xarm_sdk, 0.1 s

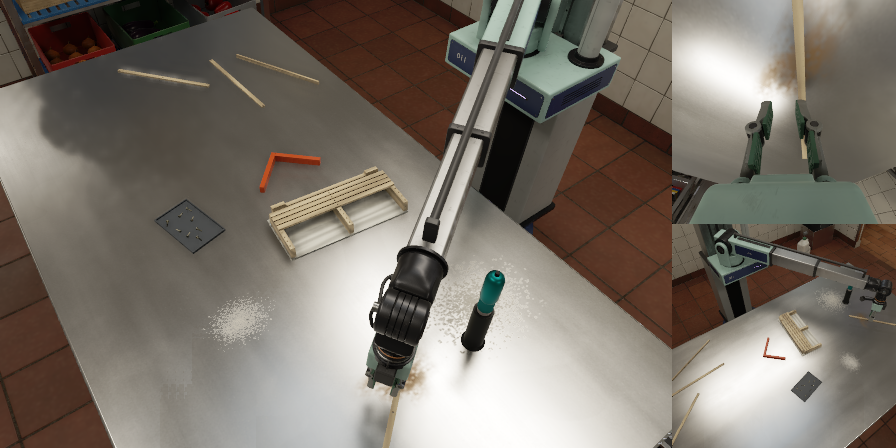R 879 512 59, 3 -4 -100, -56 83 -5, 30. Base. Camera 1203 821 987, -38 -54 -75, -82 58 0
arm.set_servo_cartesian([878.7, 512.4, 59.1, -176.9, 0.1, -145.8])
arm.set_gripper_position(264)
base.move(0.0, 0.0, 0.0)

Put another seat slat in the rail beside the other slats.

arm.set_servo_cartesian([896.3, 555.3, 55.5, -179.2, 0.1, -141.6])
